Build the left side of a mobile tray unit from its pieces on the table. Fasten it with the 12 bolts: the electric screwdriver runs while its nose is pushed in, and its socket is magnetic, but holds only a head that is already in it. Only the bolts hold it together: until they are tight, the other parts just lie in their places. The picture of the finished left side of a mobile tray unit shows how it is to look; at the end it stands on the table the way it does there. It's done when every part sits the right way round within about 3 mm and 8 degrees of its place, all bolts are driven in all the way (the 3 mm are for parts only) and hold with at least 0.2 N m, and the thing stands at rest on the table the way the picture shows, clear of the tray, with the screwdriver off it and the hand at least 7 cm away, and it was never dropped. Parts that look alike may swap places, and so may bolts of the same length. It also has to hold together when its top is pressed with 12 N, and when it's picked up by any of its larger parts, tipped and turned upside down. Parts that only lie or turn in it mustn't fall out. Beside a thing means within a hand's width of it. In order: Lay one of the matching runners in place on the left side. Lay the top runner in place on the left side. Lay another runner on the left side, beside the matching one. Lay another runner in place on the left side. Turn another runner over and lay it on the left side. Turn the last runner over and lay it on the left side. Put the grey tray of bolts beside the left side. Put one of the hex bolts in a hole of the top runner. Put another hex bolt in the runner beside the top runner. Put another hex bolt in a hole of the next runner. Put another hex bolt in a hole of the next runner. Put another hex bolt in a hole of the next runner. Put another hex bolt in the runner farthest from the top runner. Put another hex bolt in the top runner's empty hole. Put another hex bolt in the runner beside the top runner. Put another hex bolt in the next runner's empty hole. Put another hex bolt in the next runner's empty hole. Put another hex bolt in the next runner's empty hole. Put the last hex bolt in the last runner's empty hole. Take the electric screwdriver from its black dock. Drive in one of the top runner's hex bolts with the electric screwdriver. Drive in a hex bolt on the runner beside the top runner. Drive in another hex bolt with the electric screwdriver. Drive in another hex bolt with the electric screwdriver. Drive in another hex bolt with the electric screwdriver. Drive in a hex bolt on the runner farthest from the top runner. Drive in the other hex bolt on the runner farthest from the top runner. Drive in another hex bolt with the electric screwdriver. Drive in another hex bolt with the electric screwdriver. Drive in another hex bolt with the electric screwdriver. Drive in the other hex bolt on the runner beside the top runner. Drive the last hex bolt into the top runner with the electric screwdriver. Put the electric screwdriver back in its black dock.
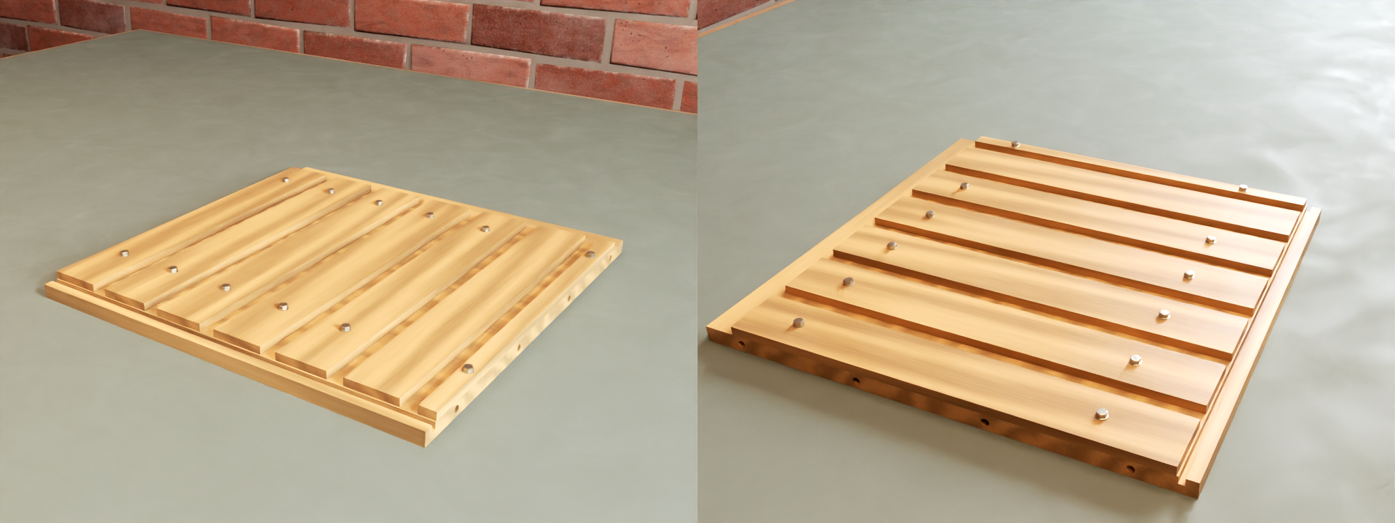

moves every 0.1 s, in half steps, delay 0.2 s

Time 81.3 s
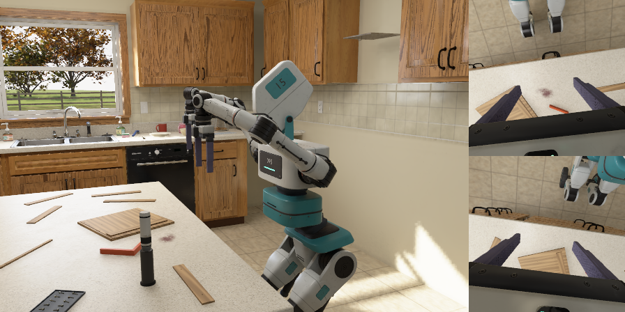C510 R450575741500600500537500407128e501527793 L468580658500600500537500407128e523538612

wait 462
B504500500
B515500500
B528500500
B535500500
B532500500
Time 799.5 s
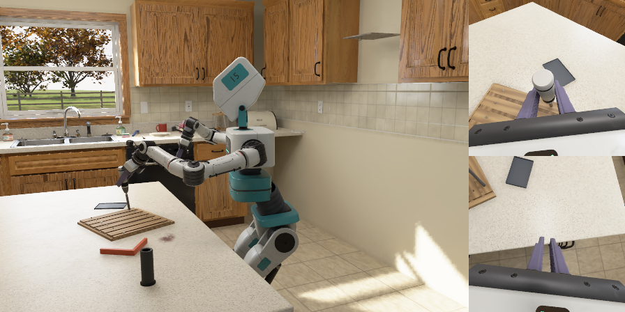C510 R414610818459591496489500599014e466575887 L362612734443568546539474588032e458587659

L498490496504498498500
L503478512489500505500
L497472510479498509500
L483474496477496509500
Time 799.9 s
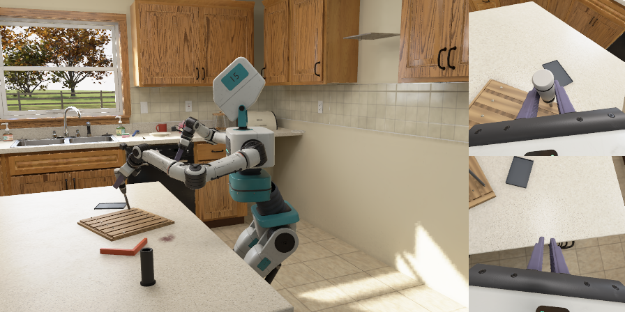C510 R414610818459591496489500599014e466575887 L361611733444567548538470587032e458586659

L461476474481494508500
L440480451485492506500
L426480436487490506500
L421480431487490506500
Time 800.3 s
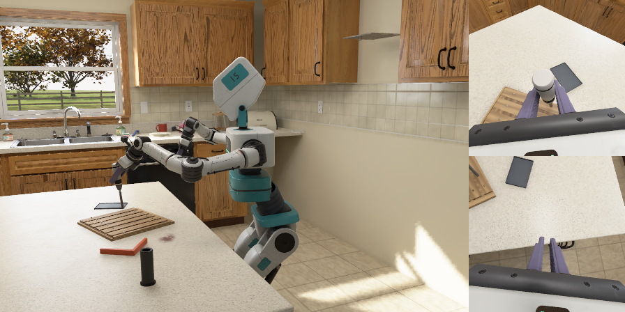C510 R414610818459591496489500599014e466575887 L352606727438570535536486592032e454580664

L424484432487490506500
L430488438489490505500
L444496448491490505500
L462506464493494505500
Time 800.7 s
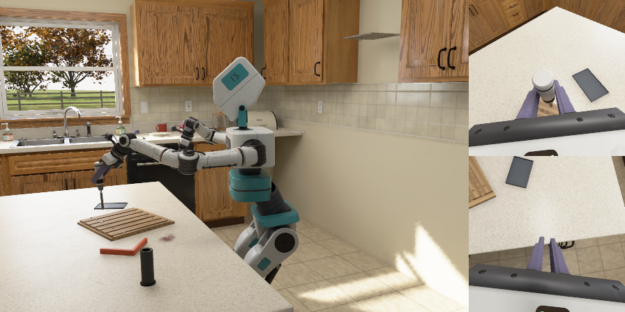C510 R414610818459591496489500599014e466575887 L336603713434571524529495596032e449574673

L478516480494496503500
L491520493
L498516500
L500508500
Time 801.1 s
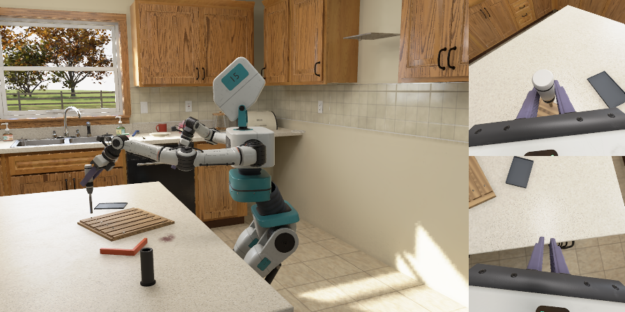C510 R414610818459591496489500599014e466575887 L330606708432571518526500597032e448573678

hold
hold
L502498500
hold
hold
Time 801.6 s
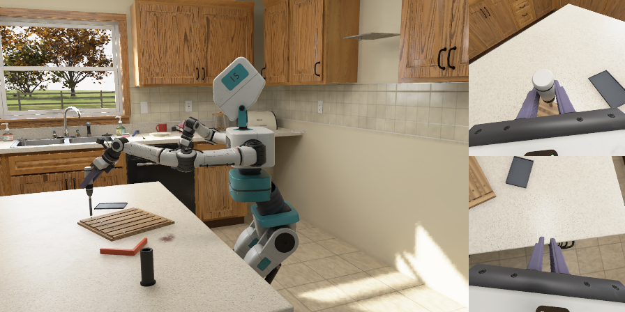C510 R414610818459591496489500599014e466575887 L330607708432571519526500597032e448574678

hold
L500498500
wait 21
L502502500
L502506500
L502508500
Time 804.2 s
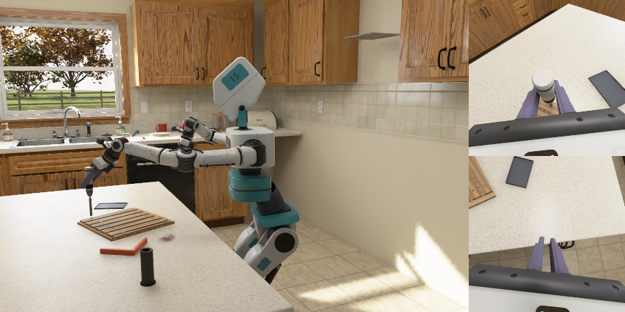C510 R414610818459591496489500599014e466575887 L330607708432571519526500597032e448574678

L502508500
L504506500
L506504497
L504504500
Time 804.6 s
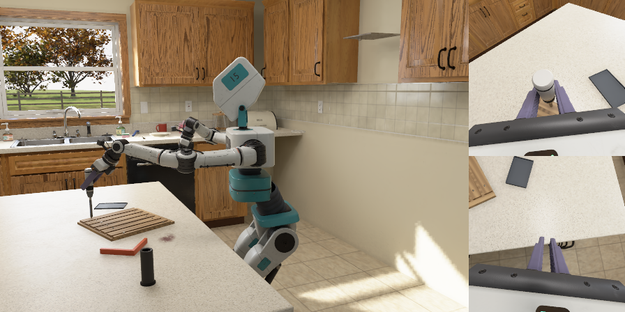C510 R414610818459591496489500599014e466575887 L330609708432571519526500597032e448576677

L500504504
L496504504
L492504501
L496504496
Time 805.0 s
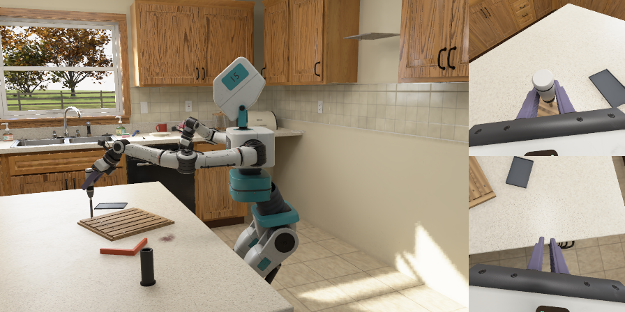C510 R414610818459591496489500599014e466575887 L331609708432571518526500597032e448575677

L499504492
L501504494
L502504498
L502504500
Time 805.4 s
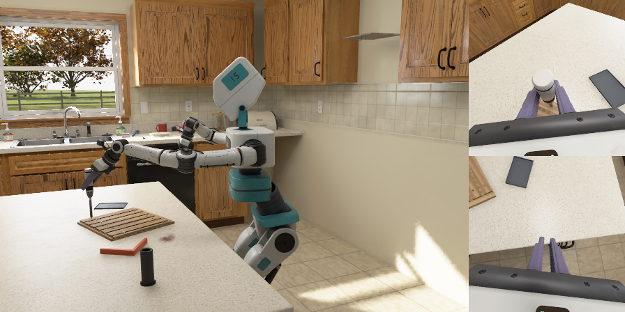C510 R414610818459591496489500599014e466575887 L330610707432571519526499597032e448576677

L502508500
L502512500
L502514500
hold
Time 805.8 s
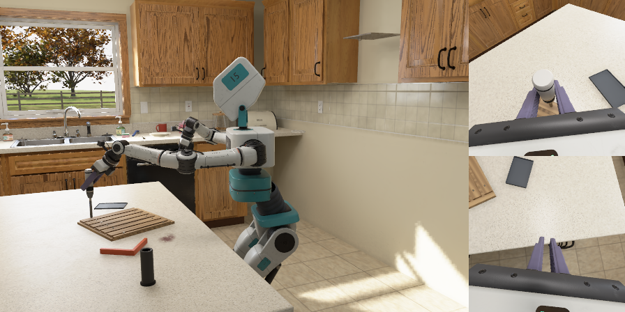C510 R414610818459591496489500599014e466575887 L330610708431570519526499597032e448576676

hold
hold
hold
hold
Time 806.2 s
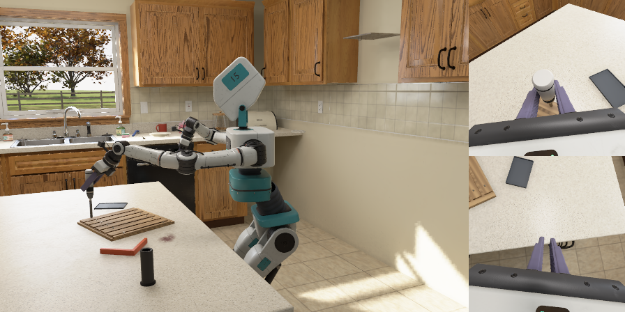C510 R414610818459591496489500599014e466575887 L330610708431570519526500597032e448577676

L502512498
L502514500
L502514500
L500514500
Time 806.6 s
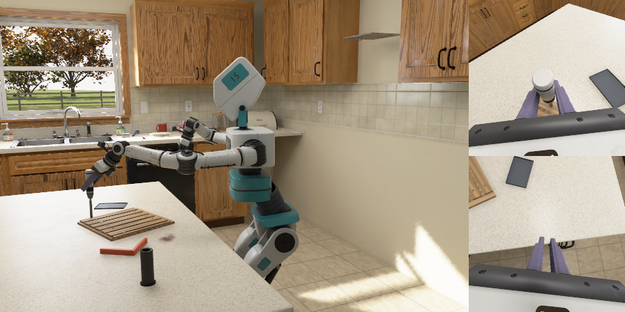C510 R414610818459591496489500599014e466575887 L330610708431570519526499597032e448577676

hold
hold
hold
L502514500
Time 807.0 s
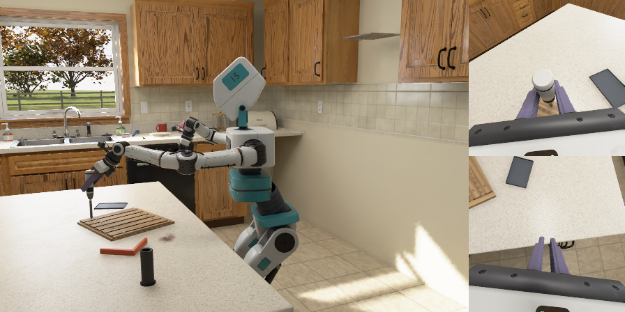C510 R414610818459591496489500599014e466575887 L330611708431570519526499597032e448577676

hold
hold
hold
hold
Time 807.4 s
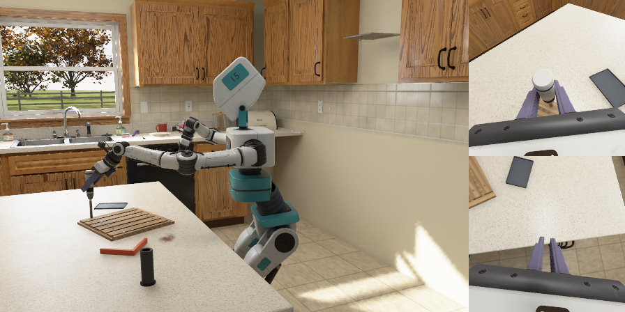C510 R414610818459591496489500599014e466575887 L330611708431570519526500597032e448577676

hold
hold
hold
hold
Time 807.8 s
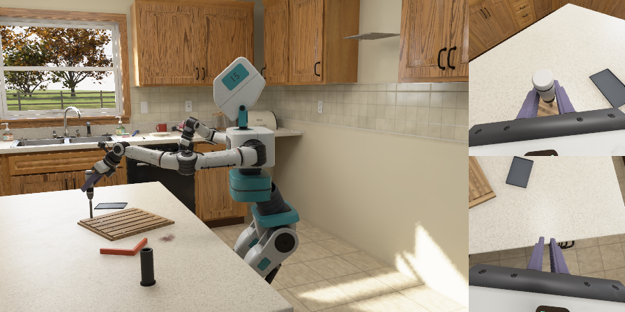C510 R414610818459591496489500599014e466575887 L330611708431570519526500597032e448577676

L500514500
hold
hold
hold
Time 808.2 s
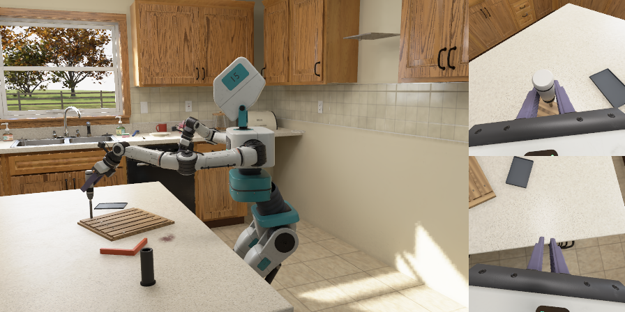C510 R414610818459591496489500599014e466575887 L330611708431570519526500597032e448577676

hold
hold
hold
L502512500
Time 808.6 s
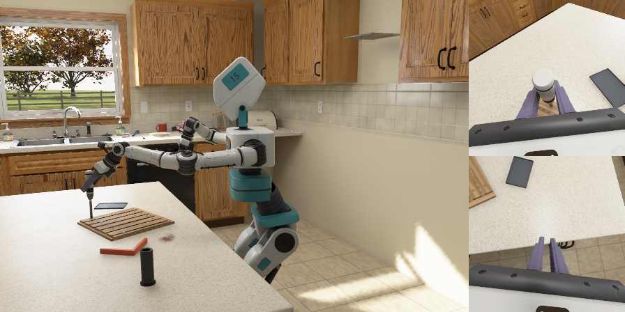C510 R414610818459591496489500599014e466575887 L330611708431570519526500597032e448577676

hold
hold
hold
L500512500
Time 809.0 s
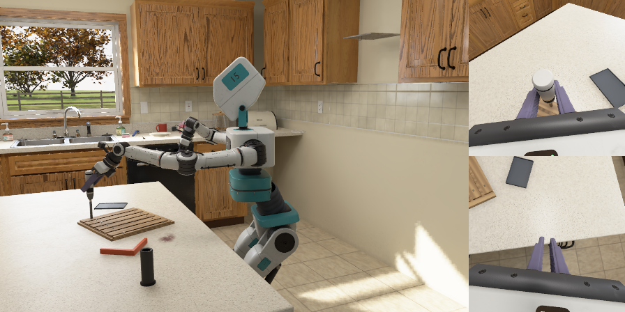C510 R414610818459591496489500599014e466575887 L330612708431570519526500597032e448577676

hold
L502512500
hold
hold
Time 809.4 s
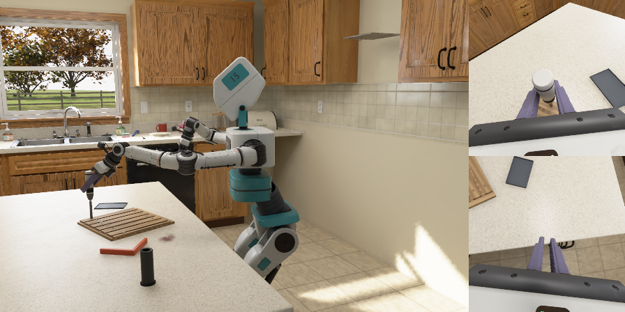C510 R414610818459591496489500599014e466575887 L330612708431570518526500597032e448577676

hold
hold
hold
hold
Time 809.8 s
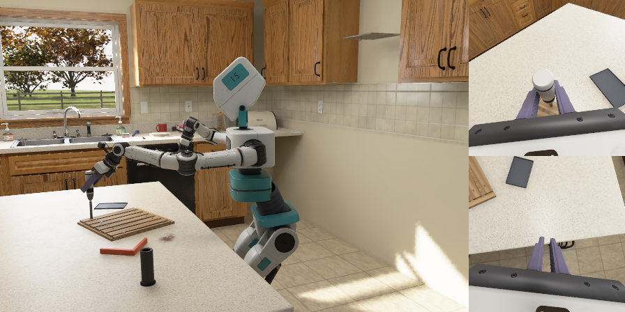C510 R414610818459591496489500599014e466575887 L330612708431570519526499597032e448577676

hold
hold
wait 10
L500508500
L500504498502500498500
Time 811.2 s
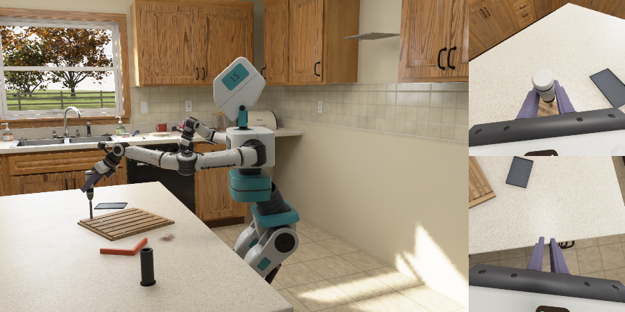C510 R414610818459591496489500599014e466575887 L330612708431570519526499597032e448577676

L501498490508500501500
L504498481516500502500
L507500471525500505500
L510502465531500508500
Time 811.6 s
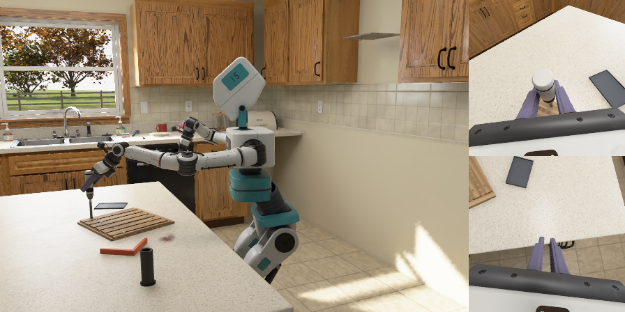C510 R414610818459591496489500599014e466575887 L331611705431568523526493596032e450578673

L512504462533500508500
L508504465529500507500
L505498477519500504500
L501490492
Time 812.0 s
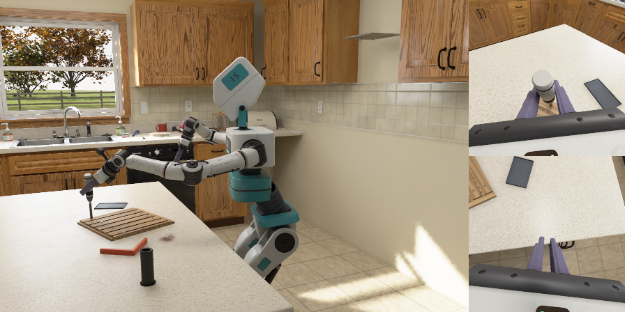C510 R414610818459591496489500599014e466575887 L333612697427556539527472592032e456587663

L497480512490500497500
L499472524475500495500
L512476521465500492500
L525486505460500489500
